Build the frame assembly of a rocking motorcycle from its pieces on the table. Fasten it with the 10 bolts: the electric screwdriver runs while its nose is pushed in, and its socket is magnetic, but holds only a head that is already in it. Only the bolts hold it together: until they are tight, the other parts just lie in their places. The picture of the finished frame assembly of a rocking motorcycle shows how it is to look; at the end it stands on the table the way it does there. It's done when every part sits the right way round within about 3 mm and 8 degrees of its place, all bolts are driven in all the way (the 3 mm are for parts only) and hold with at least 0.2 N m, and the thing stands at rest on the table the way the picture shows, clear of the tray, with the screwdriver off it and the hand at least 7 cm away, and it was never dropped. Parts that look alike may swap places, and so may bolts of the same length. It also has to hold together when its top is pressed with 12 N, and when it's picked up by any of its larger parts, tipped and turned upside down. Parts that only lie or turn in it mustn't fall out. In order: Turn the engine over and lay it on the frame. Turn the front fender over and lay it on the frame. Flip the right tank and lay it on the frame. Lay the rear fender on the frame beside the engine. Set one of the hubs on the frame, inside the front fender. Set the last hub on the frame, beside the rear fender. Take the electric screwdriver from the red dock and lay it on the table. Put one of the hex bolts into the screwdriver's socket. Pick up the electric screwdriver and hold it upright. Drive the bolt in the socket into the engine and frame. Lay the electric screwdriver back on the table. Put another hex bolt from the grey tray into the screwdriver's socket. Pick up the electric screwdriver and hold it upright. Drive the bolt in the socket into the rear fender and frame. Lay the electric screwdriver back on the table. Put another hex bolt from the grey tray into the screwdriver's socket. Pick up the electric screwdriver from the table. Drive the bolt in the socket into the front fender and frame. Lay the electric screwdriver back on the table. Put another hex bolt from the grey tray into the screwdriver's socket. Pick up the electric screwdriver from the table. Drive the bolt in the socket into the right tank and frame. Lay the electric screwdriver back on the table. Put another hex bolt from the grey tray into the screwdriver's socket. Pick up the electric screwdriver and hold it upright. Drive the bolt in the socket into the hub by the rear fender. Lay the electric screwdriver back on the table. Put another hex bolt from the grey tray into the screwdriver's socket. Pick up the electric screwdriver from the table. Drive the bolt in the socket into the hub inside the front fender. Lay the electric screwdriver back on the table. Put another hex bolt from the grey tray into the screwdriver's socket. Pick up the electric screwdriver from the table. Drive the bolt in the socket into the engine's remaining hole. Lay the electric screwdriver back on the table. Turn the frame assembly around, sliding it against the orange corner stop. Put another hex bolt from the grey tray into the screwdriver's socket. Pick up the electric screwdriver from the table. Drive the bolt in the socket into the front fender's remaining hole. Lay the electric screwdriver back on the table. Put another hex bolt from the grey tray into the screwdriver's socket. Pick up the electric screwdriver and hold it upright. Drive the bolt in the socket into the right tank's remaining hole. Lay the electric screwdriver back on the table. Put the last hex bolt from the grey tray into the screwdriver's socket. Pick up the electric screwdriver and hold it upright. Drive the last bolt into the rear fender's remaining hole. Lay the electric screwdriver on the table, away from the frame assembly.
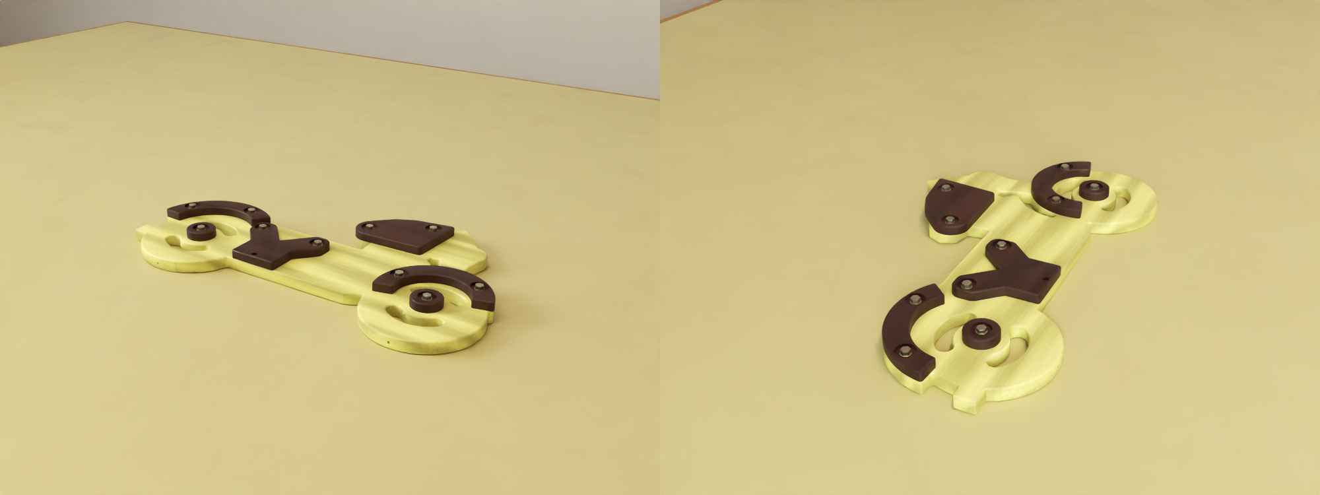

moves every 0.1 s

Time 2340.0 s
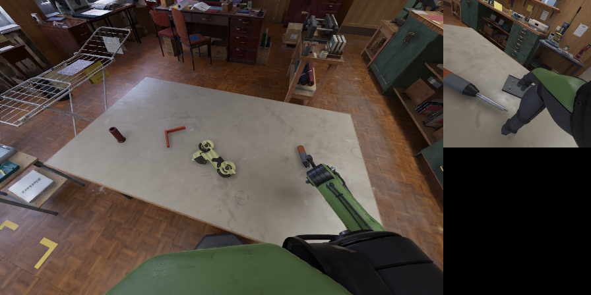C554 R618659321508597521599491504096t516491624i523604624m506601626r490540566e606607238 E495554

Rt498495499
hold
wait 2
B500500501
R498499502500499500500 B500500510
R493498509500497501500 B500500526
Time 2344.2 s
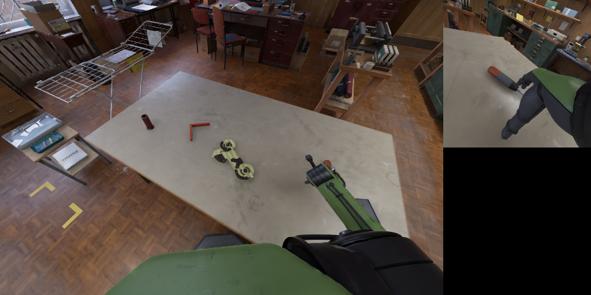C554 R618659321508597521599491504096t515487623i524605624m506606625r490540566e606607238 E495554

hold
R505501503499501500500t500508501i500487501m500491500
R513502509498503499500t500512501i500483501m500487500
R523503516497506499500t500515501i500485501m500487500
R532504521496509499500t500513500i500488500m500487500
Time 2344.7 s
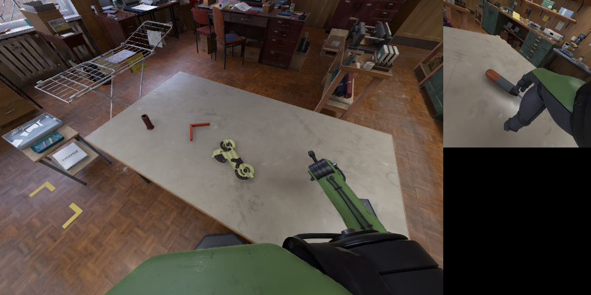C554 R625660326510598517599490498074t515501624i524588625m506593625r490540566e605609243 E495554

R536504524494510500500t500513500i500494500m500488500
R536503523493510501500t500506500i500495500m500495500
R532501521493510503500t500505500m500495500
R526501519493510505500t500503500i500497500m500499500r500500499
R519506514494508506500t500507500i500496500m500497500r500500497
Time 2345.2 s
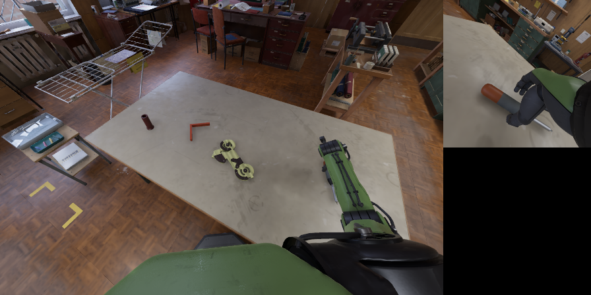C554 R640662337506600503598494481055t515512624i524581625m506583625r490540566e599609265 E495554

R511515509497505506500t500507500i500496500m500497500
R505520503499502504500t500499500i500501500m500499500r500500501
R502519500501500502500
R500514499501500501500
hold
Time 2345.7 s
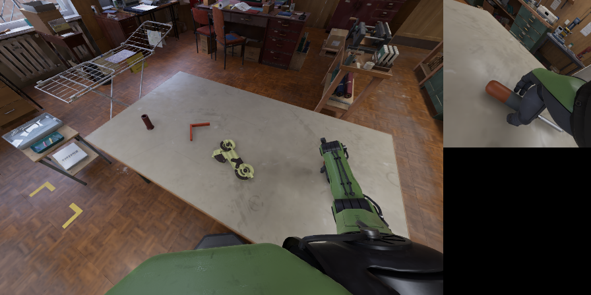C554 R642671339500600502598500479054t515513624i524581625m506581625r490540566e596609273 E495554

hold
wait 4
Rt500502500i500498500m500499500
Rt500505500i500495500m500495500
Ri500495500
Rt500505500i500495500m500495500
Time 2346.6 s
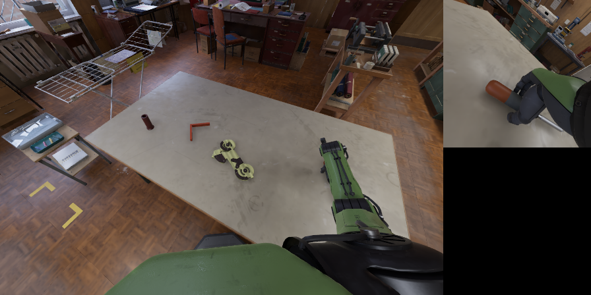C554 R642670339500600502598500479046t515516624i524577625m506578625r490540566e596609273 E495554

Rt500504500i500495500m500496500
Rt500504500i500495500m500496500
Rt500504500i500495500m500496500
Rt500504500i500501500m500496500
Rt500504500m500496500
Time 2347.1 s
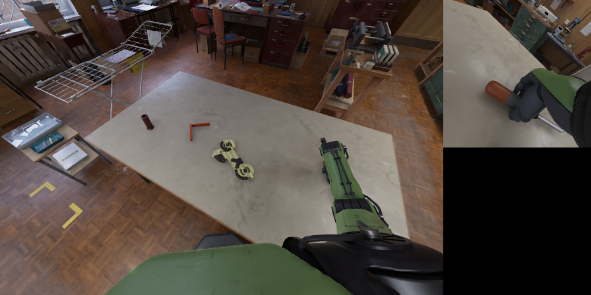C554 R642670339500600502598500479035t515522624i524572626m506572625r490540566e596609273 E495554

Rt500504500i500502500m500501500
Rt500504500
Rt500504500
Rt500504500
Rt500502500i500498500m500498500
Rt501512497i499492499m500493498r500500498
Rt502523492i498487497m500487496r500500497
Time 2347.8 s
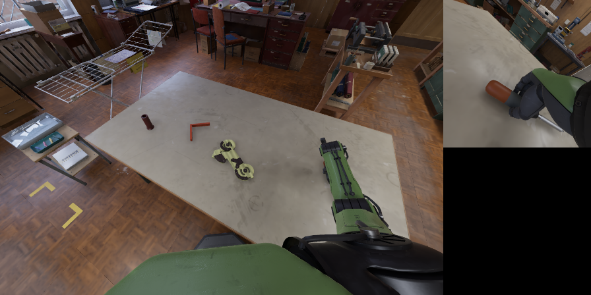C554 R642670339500600502598500479031t515527624i524573626m506573625r490540566e596609273 E495554

Rt503528489i498485496m500485495
Rr500500497
Rt503528489i499485496m499485495r500500497
Rt503527490
Rr500501497
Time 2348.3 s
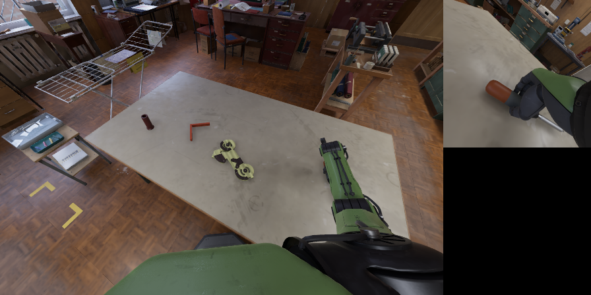C554 R642670339500600502598500479029t515528624i524572625m506572625r490540561e595609273 E495554

hold
Rr500501497
Rr500501497
hold
Rr500501499
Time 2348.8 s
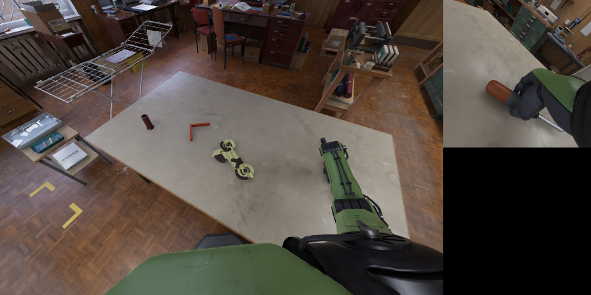C554 R642670339500600502598500479029t515528624i524572625m506572625r490543556e595609273 E495554

Rr500501499
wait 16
Rt502528489
hold
hold
hold
hold
hold
hold
hold
hold
hold
hold
R500498501
R502489502500500499500
R505478504501500497500
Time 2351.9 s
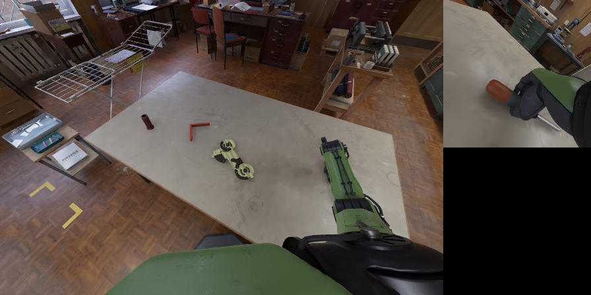C554 R643668339501600502598499479029t515528624i524572625m506572625r490543555e596608273 E495554

R513470510505501495500
R520467516510501494500
R523468521514500493500
R520473523516498493500t503528490
R515476523517496494500
